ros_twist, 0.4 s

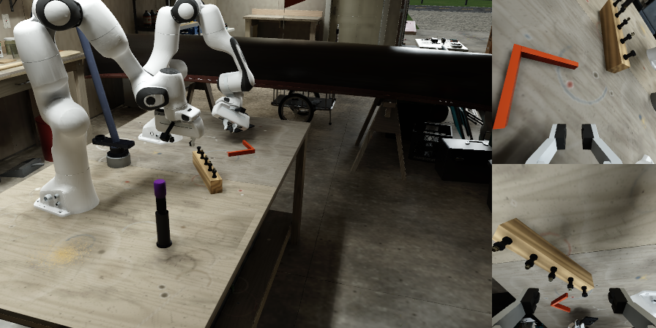R 342 -77 936, 3 17 -98, -99 15 0, 80. L 384 369 846, 10 -74 -66, -69 -53 50, 18. Camera 1007 -1458 1511, -26 88 -40, 96 29 2

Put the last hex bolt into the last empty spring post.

right_twist: {linear: {x: 0.000, y: 0.000, z: 0.000}, angular: {x: 0.00, y: 0.00, z: 0.00}}
right_gripper: {position: 0.080}
left_twist: {linear: {x: -0.015, y: 0.135, z: -0.013}, angular: {x: 0.27, y: 0.21, z: 0.63}}
left_gripper: {position: 0.018}
